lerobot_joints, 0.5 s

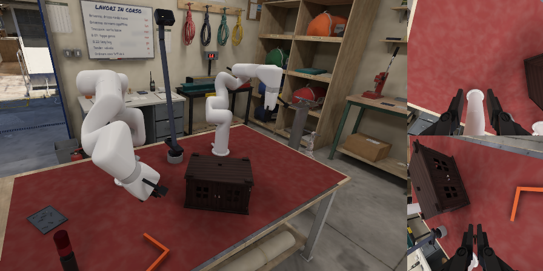R joints -31 8 16 110 29 82 -47, 508 -332 238, -13 56 -82, 36 -74 -57, 6. L joints 30 -55 -35 132 -29 97 35, 299 470 330, 0 0 -100, 50 -87 0, 40. Camera 1111 -556 762, -74 52 -42, 55 83 5
{"right_j1.pos": -31.1, "right_j2.pos": 7.7, "right_j3.pos": 16.4, "right_j4.pos": 109.5, "right_j5.pos": 28.8, "right_j6.pos": 82.4, "right_j7.pos": -47.3, "right_grip.pos": 7, "left_j1.pos": 30.4, "left_j2.pos": -55.3, "left_j3.pos": -35.4, "left_j4.pos": 132.1, "left_j5.pos": -28.8, "left_j6.pos": 96.6, "left_j7.pos": 34.9, "left_grip.pos": 44}

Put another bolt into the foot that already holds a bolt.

{"right_j1.pos": -29.2, "right_j2.pos": 10.1, "right_j3.pos": 26.1, "right_j4.pos": 111.7, "right_j5.pos": 40.0, "right_j6.pos": 77.2, "right_j7.pos": -60.4, "right_grip.pos": 0, "left_j1.pos": 30.4, "left_j2.pos": -55.2, "left_j3.pos": -35.4, "left_j4.pos": 132.1, "left_j5.pos": -28.8, "left_j6.pos": 96.6, "left_j7.pos": 34.8, "left_grip.pos": 44}
